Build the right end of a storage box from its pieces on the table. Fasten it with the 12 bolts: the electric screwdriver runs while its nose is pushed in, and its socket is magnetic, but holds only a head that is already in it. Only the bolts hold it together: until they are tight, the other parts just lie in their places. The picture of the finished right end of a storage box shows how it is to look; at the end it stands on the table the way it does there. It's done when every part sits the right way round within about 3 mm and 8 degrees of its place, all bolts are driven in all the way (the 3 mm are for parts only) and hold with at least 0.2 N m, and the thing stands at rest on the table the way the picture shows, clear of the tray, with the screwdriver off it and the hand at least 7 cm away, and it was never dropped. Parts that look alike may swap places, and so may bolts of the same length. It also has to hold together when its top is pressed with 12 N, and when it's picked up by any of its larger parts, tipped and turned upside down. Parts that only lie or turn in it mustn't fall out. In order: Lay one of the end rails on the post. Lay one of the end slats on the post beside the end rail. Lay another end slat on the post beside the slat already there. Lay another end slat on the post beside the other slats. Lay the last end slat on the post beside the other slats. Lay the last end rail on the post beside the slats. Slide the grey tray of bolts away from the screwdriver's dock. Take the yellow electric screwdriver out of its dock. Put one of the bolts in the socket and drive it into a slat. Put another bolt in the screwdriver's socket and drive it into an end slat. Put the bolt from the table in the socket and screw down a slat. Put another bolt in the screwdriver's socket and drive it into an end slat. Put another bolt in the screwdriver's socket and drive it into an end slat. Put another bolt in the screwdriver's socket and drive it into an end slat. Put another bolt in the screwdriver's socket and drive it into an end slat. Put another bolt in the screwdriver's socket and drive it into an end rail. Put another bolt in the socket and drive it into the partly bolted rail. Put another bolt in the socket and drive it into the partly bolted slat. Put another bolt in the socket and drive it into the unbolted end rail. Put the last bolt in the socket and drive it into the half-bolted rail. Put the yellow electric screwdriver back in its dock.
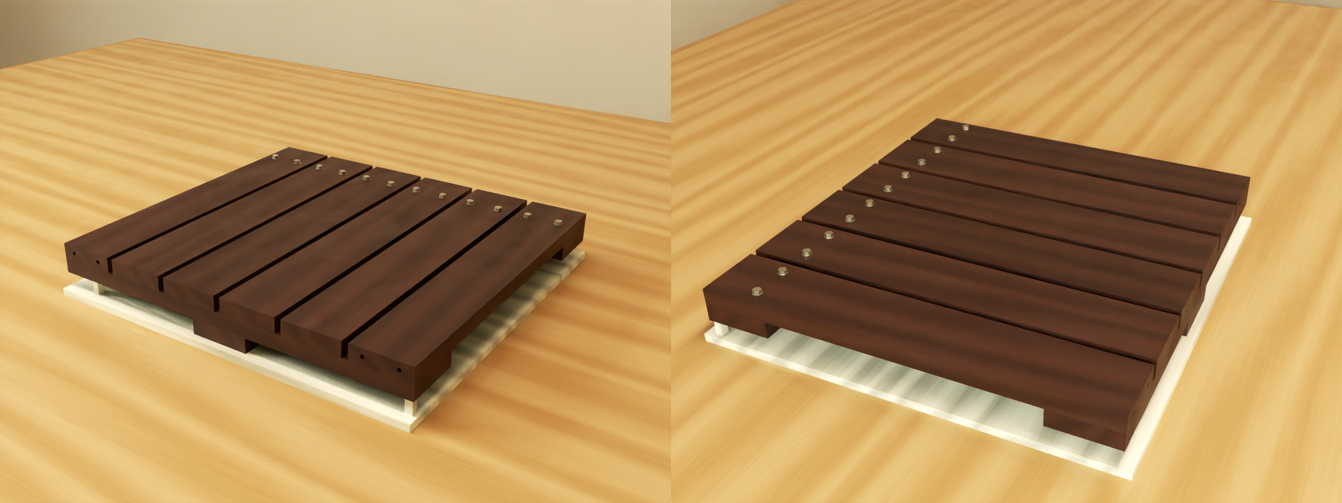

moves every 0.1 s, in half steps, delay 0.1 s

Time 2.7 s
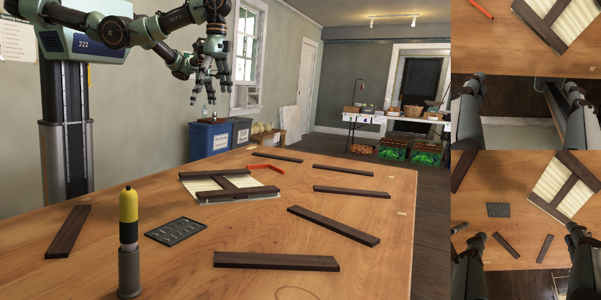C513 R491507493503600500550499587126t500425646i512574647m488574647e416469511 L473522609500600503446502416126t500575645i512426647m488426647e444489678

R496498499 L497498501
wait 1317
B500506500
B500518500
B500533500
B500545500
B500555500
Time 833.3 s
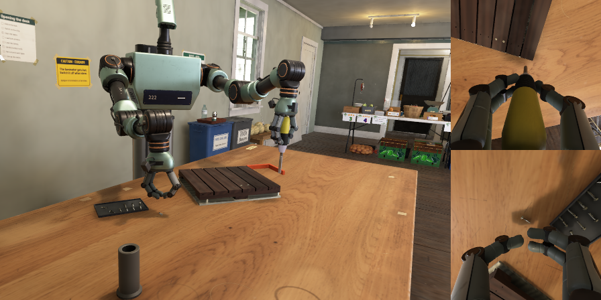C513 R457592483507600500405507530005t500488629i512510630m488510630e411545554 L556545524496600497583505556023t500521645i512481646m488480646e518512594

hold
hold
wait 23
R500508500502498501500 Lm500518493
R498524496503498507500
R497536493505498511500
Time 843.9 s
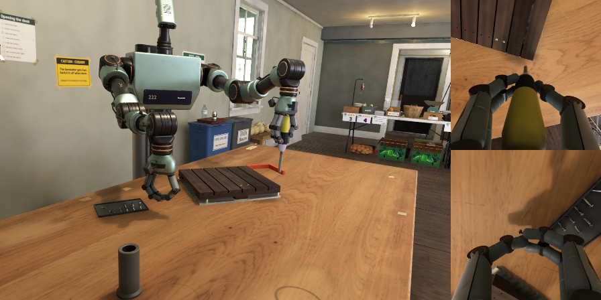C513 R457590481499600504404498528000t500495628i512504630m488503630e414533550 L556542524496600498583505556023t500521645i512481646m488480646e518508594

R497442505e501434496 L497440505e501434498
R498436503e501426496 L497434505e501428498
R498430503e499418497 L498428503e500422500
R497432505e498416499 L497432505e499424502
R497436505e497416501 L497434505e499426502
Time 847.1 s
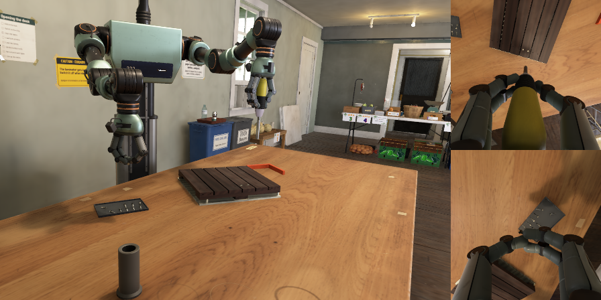C513 R431564475500600504404499528000t500495628i512504630m488503630e393507545 L531515518496600498583504555023t500521645i512481646m488480646e496482589

hold
hold
hold
hold
hold
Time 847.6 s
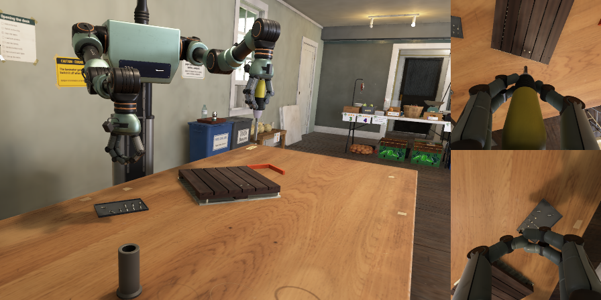C513 R432564475499600504404498528000t500495628i512504630m488503630e388507544 L531516518495600497583505556023t500521645i512481646m488480646e492482588

hold
hold
hold
hold
R499496504
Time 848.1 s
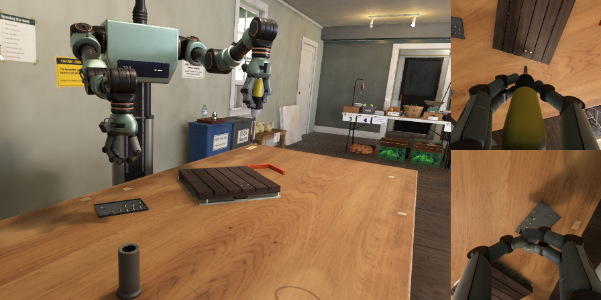C513 R431564475499600504404498528000t500495628i512504630m488503630e388507543 L530516518496600498583505556023t500521645i512481646m488480646e492482588

hold
R495498504
hold
hold
hold
hold
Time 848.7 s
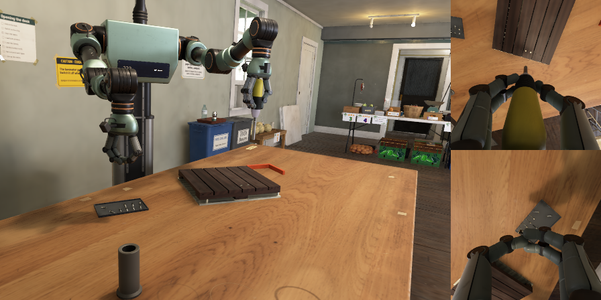C513 R430564475499600504404498528000t500495628i512504630m488503630e388507544 L530515518496600497583505556023t500521645i512481646m488480646e492482588

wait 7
L492498504499500502500
L482504502496504507500
L467514499492508512500
L444528494486512522500
R496498502499498497500 L426536489480518530500
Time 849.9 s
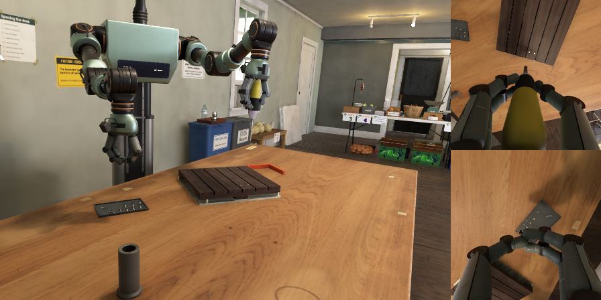C513 R430564475499600504404498528000t500495628i512504630m488503630e388507544 L527517518491599495584510553023t500521645i512481646m488480646e491485588

R492500502501488491500 L421542488478520533500
R486506503501476484500 L421544488475518534500
R479512503500460471500 L415548487474518536500
R473516504498448460500 L411548486471520536500
R474518507493440452500 L409546485470518535500
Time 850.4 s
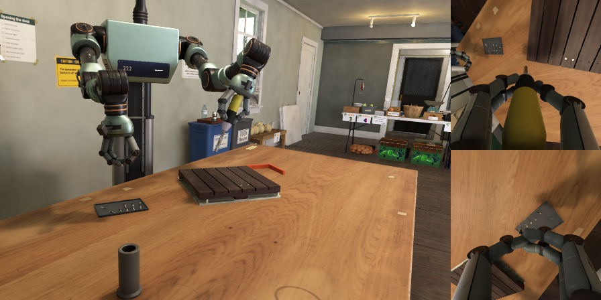C513 R428566475514599506401513507000t500495628i512504630m488503630e379515545 L504532513458588478582547531023t500521645i512482646m488480646e487505595

R479520513488436449500 L409548485468518534500
R492520523478438447500 L415546484467516531500
R503522531470440444500 L419546485467514531500
R516524542466446446500 L422546487468512529500
R524524547461450450500 L424548488468512527500
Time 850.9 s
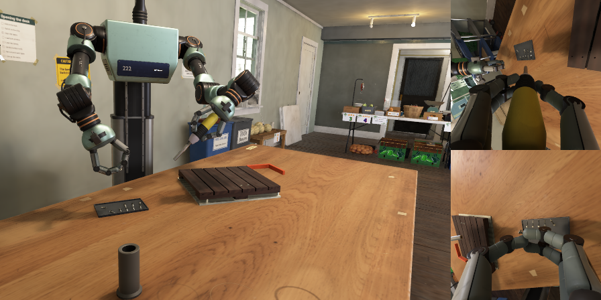C513 R426570479550586508424548455000t500495628i512504630m488503630e364526549 L483543508433566465569572505023t500521645i512482646m488480646e481516600

R531520552459458453500 L441538492474508521500
R533514551460466459500t500502499i500498499 L463522494484504513500
R534504542469478470500m500498499 L484506499491502506500
R536496533480486479500t500503498i500497499
R526490522 L501496503500500500500i500515495
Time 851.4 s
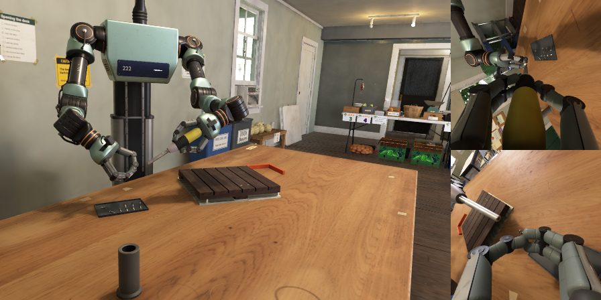C513 R434575491576564505466547418000t500495628i512504630m488503630e356535562 L470552505421546459556582486023t500521645i512482646m488480646e477520603

R514492512498498496500t500504498m500497499
R506494506i500496498m500497498
Rt500505497m500496498
Li500515494
L499496504t500478491
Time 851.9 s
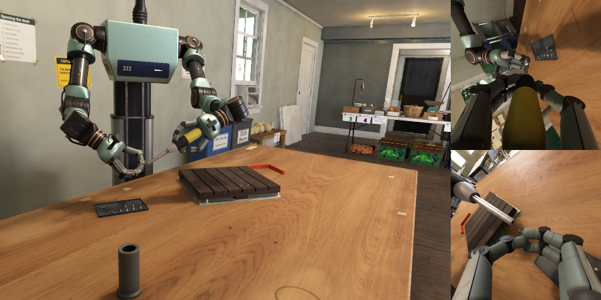C513 R438573494579561505471545416000t500495628i512503630m488503629e357537564 L470552505421546459556582486023t500521646i512482646m488480646e477520603

Rt500505497i500495498
R498498503499500502500
Ri500495497m500496498
Ri500496497
R501498503
hold
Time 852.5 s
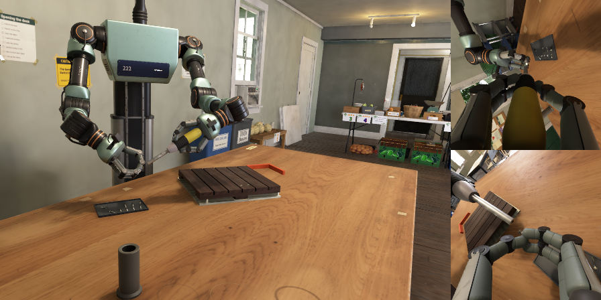C513 R438574494579561504470545416000t500496629i512503630m488502629e357537564 L470552505421546459556582486023t500521645i512482646m488480646e477520603

Rt500506496i500495497
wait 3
Rt500507496i500494497
Rm500495497
Rt500506496m500496498
Rt500504497i500496498m500497499
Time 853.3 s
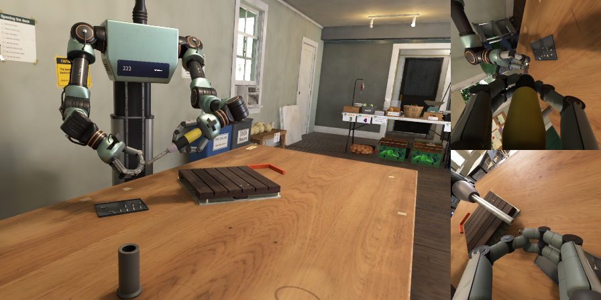C513 R438574494579561504470545416000t500496629i512503630m488502630e357537564 L470552505421546459556582486023t500521645i512482646m488480646e477520603

Rm500498499
Ri500497498
hold
hold
Ri500496498m500497498
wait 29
R501494503
R502492501501502503500
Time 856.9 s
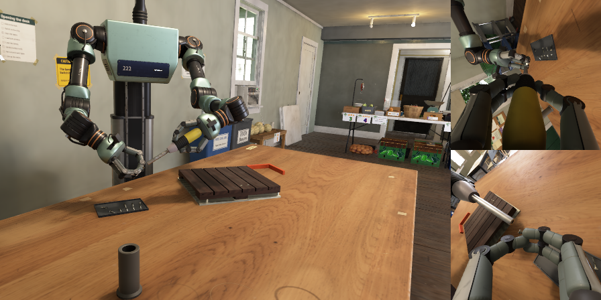C513 R438573494579561504470545416000t500496629i512503630m488503630e357537564 L470552505421546459556582486023t500521645i512482646m488480646e477520603

R504488501502504508500
R507484500502504511500
R507484500501504510500
R504486501500504507500
R503490502
